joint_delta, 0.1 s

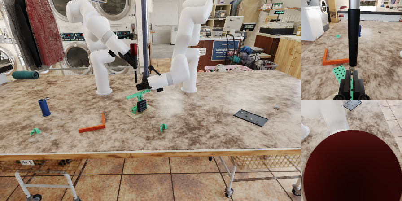R joints 39 -32 -10 145 43 45 102, 372 -55 315, 10 70 -71, 99 -14 0, 29. L joints 1 3 25 152 115 64 -156, 373 -15 164, 12 -97 -21, -99 -12 1, 3. Camera 1271 55 525, -89 -2 -45, 0 100 -3

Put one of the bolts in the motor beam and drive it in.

R500499500500500501500471 L500491500504500501506499
